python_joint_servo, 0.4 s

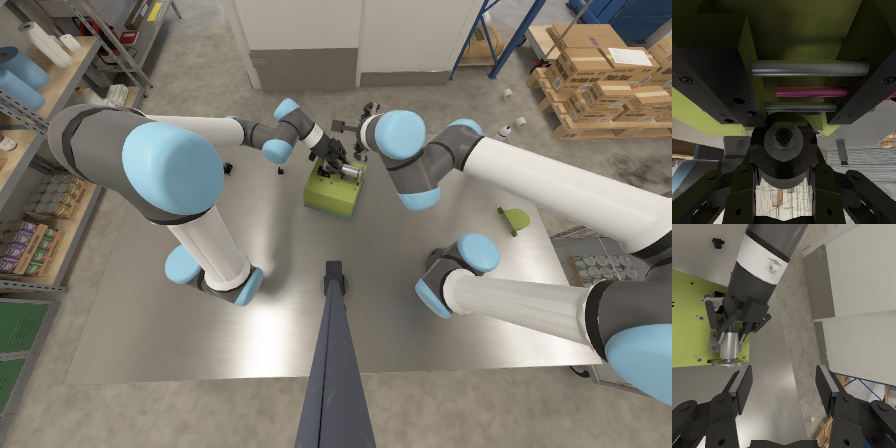R joints 41 -20 125 147 112 132, 374 -86 358, 71 12 -69, 70 -22 68, 64. L joints 22 15 116 133 45 -88, 420 -50 143, -25 -66 -71, 94 -35 0, 38. Camera -102 -2 840, 39 -1 -92, -3 -100 0
right.servo_j([0.720, -0.348, 2.190, 2.570, 1.955, 2.312])
right.gripper.move(0.064)
left.servo_j([0.378, 0.270, 2.030, 2.315, 0.786, -1.544])
left.gripper.move(0.038)

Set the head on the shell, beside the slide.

left.servo_j([0.377, 0.270, 2.030, 2.315, 0.784, -1.545])
left.gripper.move(0.053)
